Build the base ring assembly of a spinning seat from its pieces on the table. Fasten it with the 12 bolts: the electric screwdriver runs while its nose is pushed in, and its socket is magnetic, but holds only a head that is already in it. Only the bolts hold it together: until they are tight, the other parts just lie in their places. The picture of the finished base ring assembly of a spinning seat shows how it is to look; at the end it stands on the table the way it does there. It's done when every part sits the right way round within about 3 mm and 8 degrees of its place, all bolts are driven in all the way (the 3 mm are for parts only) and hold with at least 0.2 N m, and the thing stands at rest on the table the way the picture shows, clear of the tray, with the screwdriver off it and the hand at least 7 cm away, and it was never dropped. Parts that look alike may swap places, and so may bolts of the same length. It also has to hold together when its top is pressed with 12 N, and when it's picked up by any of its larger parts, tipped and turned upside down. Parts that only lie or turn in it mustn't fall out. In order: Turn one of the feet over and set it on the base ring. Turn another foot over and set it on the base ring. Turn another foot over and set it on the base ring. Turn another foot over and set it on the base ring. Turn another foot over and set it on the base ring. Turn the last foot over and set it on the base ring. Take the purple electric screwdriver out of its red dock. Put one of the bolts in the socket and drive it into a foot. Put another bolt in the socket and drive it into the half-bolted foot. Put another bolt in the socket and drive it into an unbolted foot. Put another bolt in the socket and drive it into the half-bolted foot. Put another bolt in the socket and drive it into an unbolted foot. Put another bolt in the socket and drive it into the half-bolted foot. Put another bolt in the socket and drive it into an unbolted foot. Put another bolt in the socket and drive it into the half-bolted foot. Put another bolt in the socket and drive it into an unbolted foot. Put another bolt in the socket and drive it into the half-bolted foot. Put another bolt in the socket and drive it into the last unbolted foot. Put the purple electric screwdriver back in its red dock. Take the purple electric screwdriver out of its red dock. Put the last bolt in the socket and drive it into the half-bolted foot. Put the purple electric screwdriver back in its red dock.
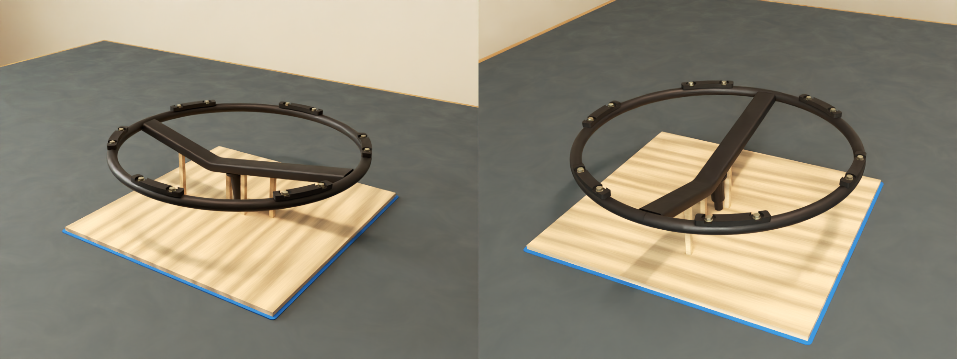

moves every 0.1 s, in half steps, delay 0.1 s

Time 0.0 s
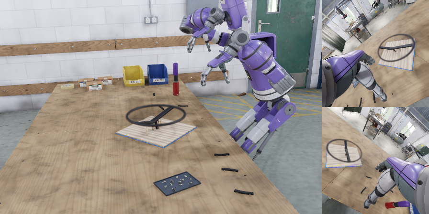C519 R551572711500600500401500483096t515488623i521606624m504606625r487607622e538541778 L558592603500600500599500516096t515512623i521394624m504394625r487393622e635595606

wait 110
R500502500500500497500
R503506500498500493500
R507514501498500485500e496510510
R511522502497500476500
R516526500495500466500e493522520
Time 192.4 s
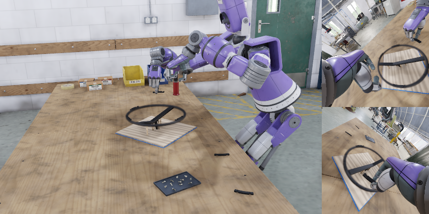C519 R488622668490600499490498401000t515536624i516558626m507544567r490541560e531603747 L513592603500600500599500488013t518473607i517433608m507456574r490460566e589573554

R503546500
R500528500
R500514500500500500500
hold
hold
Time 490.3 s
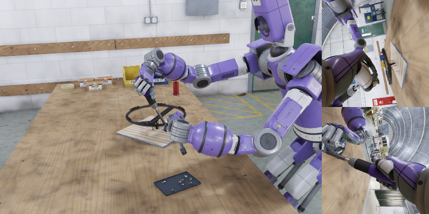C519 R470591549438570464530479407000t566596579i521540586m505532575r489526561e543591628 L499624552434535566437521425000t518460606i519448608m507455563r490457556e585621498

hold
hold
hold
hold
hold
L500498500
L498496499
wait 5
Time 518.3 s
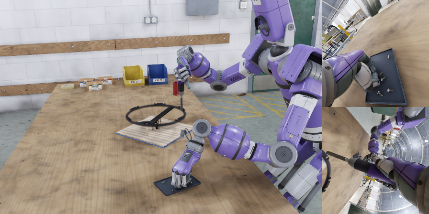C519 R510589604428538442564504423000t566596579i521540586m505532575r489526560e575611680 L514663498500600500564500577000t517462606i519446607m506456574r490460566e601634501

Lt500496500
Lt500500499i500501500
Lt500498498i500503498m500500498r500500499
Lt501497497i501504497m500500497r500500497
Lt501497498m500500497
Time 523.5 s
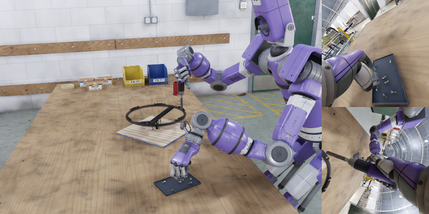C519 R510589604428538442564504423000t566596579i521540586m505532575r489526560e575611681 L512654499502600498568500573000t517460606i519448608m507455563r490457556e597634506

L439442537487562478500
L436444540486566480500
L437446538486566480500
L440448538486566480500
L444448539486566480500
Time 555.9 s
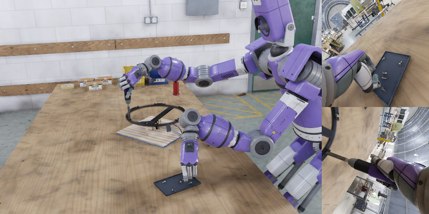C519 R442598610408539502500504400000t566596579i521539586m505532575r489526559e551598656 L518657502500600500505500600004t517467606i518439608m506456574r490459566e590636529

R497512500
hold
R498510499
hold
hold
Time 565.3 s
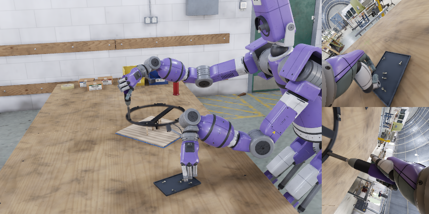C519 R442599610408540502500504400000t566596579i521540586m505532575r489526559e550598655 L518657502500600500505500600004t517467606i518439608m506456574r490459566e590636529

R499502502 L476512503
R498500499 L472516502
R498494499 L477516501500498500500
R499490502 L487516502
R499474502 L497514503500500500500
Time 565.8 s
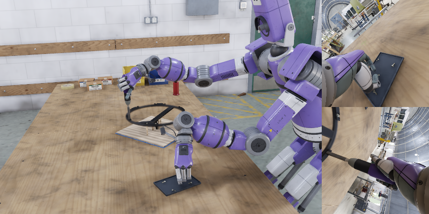C519 R441599610408540502500505400000t566596579i521540586m505532575r489526559e550598655 L512661503500600500504500600004t517467606i518439608m506456574r490459566e586633530

R500456500
R503454497
R503466497
R501478498
hold
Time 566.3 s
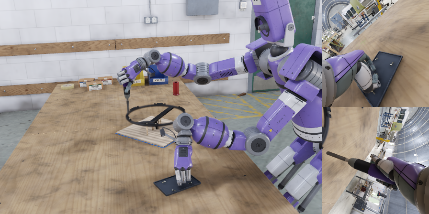C519 R441590610408539502500504400000t566596579i521540586m505532575r489526559e549594655 L512662503500600500504500600004t517467606i518439608m506456574r490459566e587634530

hold
hold
hold
hold
R500498500
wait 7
L500502500
L500504500
L502504501
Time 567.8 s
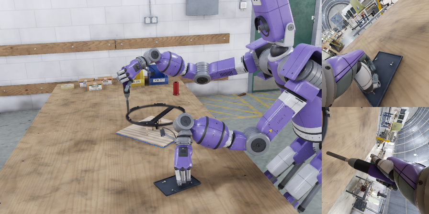C519 R441589610408539502500504400000t566596579i521540586m505532575r489526559e549593655 L512662503500600500504500600004t517467606i518439608m506456574r490459566e587634530

L502504501
L499504502
hold
L500500500
Li499499500
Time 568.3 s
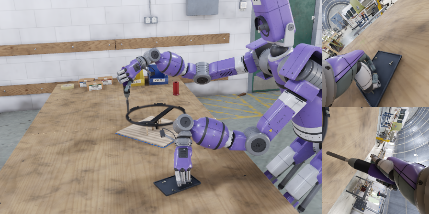C519 R441589610408539502500504400000t566596579i521540586m505532575r489526559e549593655 L512663503500600500504500600004t517467606i518439608m506456574r490459566e587634530

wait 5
L500500500
Li500500501
L500502500
Lt500499500i500501500
Lt500495500i500505500
hold
Li500505500
Li500505500
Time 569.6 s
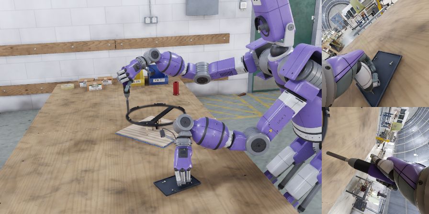C519 R441589610408539502500504400000t566596579i521540586m505532575r489526559e549593655 L512663503500600500504500600000t517463606i519443608m506456574r490459566e587634530

hold
Lt500499500i500504500
Lt500497500i500503500
Lt500496500
Lt500500499i500501500
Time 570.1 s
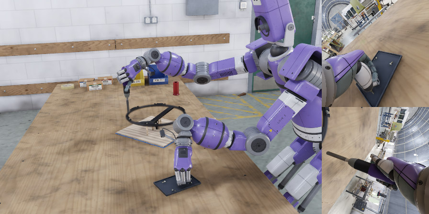C519 R441589610408539502500504400000t566596579i521540586m505532575r489526559e549593655 L512663503500600500504500600000t517461607i519447608m507456574r490459566e587634530

Lt501498498i501503498m500500499r500500498
Lm500500497r500500497
Lt501497498i501504498
Lt500497499m500500497r500500497
L500500500m500500497r500500497e499500531
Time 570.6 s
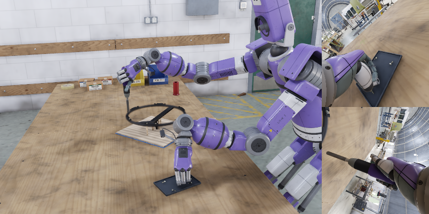C519 R441589610408539502500504400000t566596579i521540586m505532575r489526559e549593655 L512663503500600500504500600000t518461606i520448607m507456571r490459563e587634530

L502494501r500499498
L502488501m500500499e499498504
L500484497
L498484496m500500501r500500501e496496480
L501488498
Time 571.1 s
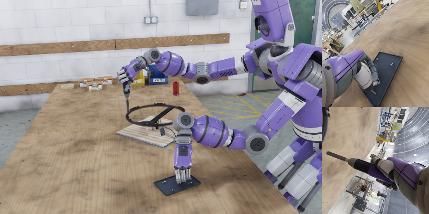C519 R441589610408539502500504400000t566596579i521540586m505532575r489526559e549593655 L512660503500600500504500600000t518461606i520448608m507456569r490458561e586633532

L501490498e499498486
hold
hold
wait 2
L500502500
L500504500
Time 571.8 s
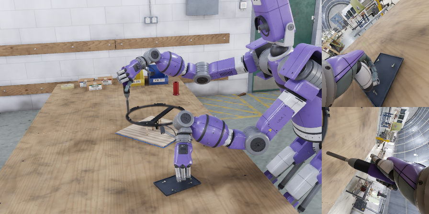C519 R441589610408539502500504400000t566596579i521540586m505532575r489526559e549593655 L512659503500600500504500600000t518461606i520448608m507456569r490459562e586633530

L500508500e502502489
L500512503
L500514500e502502486
L499512502
L500508500
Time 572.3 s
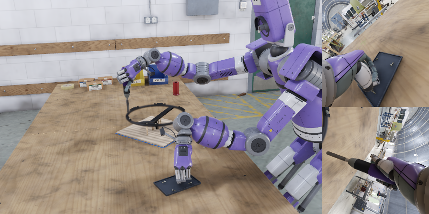C519 R441589610408539502500504400000t566596579i521540586m505532575r489526559e549593655 L512662503500600500504500600000t518461606i520448608m507456569r490459562e586633527

L499504502
L500502500
hold
hold
Lt500498499i500503498
Lt500499499i500501499
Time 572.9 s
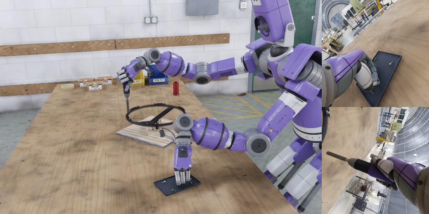C519 R441589610408539502500504400000t566596579i521540586m505532575r489526559e549593655 L512663503500600500504500600000t518461606i520448608m507456569r490459562e587633528

Lt500501500i500499500
hold
Lt500502500i500498500
Lt500505500i499493500m500500501r500500501
Lt500506500i499492500m500500503r500501503
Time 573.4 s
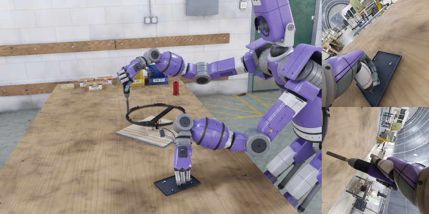C519 R441589610408539502500504400000t566596579i521540586m505532575r489526559e549593655 L512663503500600500504500600000t518462606i519446608m507456570r490459562e587634528

Lt500504500m500500504
Lr500501503
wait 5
Lm500500501
hold
hold
hold
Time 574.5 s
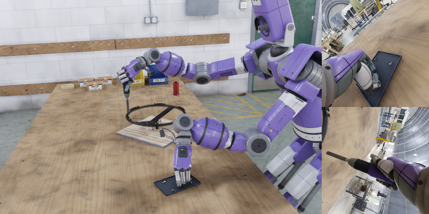C519 R441589610408539502500504400000t566596579i521540586m505532575r489526559e549593655 L512663503500600500504500600004t518467606i518439608m507456574r490460566e587634528

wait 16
L500496500
L500488500
L500476500
L500466500
L509460502500504503500
L526458504500508503500
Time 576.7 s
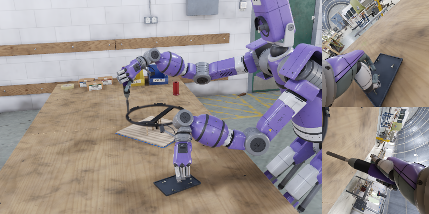C519 R441589610408539502500504400000t566596579i521540586m505532575r489526559e549593655 L513656504499600500505500600004t518467606i518439608m507456574r490460566e586633527

L533474502
L527498497498496499500
L517520493500492497500
L507524495
L501518498
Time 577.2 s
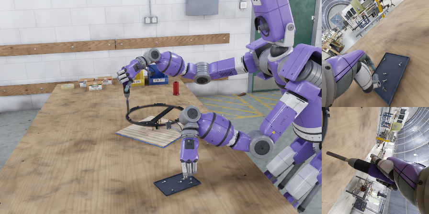C519 R441589610408539502500504400000t566596579i521540586m505532575r489526559e549593655 L518656503499600500504500600004t518467606i518439608m507456574r490460566e590636527

hold
L500502500
hold
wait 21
L492504501
L482508503
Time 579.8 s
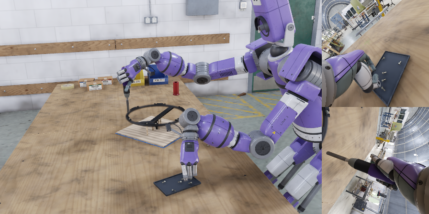C519 R441589610408539502500504400000t566596579i521540586m505532575r489526559e549593655 L518657503500600500504500600004t518467606i518439608m507456574r490460566e590636527

L473512500
L470516500501502498500
L479518500
L493518502500500500500
L500512500
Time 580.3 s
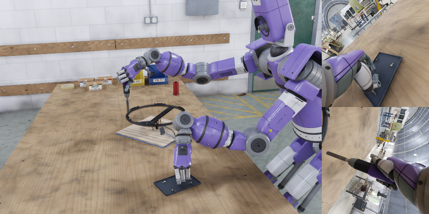C519 R441589610408539502500504400000t566596579i521540586m505532575r489526559e549593655 L512661503501600500505500600004t518467606i518439608m507456574r490460566e586633528

hold
hold
L500500500
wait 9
L503502500
L503504500
hold
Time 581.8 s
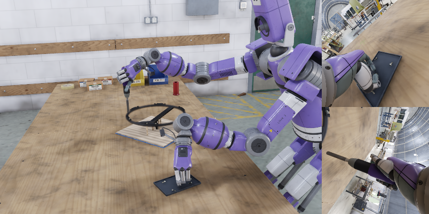C519 R441589610408539502500504400000t566596579i521540586m505532575r489526559e549593655 L512662503500600500505500600004t518467606i518439608m507456574r490460566e587634528

L500504500
L500504500
L502504501
L502504501
L500500500
Li499500501
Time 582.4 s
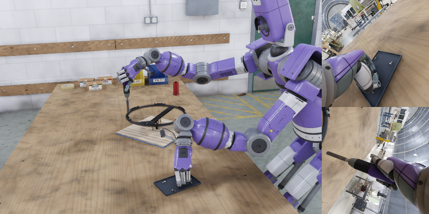C519 R441589610408539502500504400000t566596579i521540586m505532575r489526559e549593655 L512663503500600500505500600004t518467606i518439608m507456574r490460566e587634528

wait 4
L502500501
hold
L502502501
Li500501500
Lt500498500i500503500
Lt500496500i501505500
Li501505500
Lt500497500i501505500
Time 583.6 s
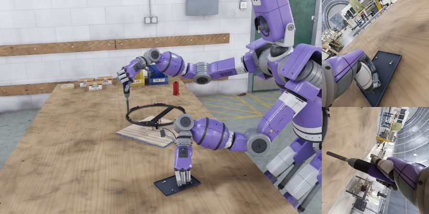C519 R441589610408539502500504400000t566596579i521540586m505532575r489526559e549593655 L512663503500600500505500600000t518464606i519444608m507456574r490460566e587634528

Li500505500
Lt500498500i500504500
Lt500498500
Lt500497500
Lt500501500
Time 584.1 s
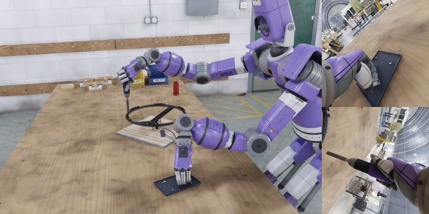C519 R441589610408539502500504400000t566596579i521540586m505532575r489526559e549593655 L512663504500600500505500600000t518462606i519448608m507456574r490460566e587634528

Lt500498499i501503499m500500498r500500499
Lt500497498i501504498m500500497r500500497
Lm500500497
Lt500496498i500504498m500500497r500500497
Lm500500497r500500497e501502535
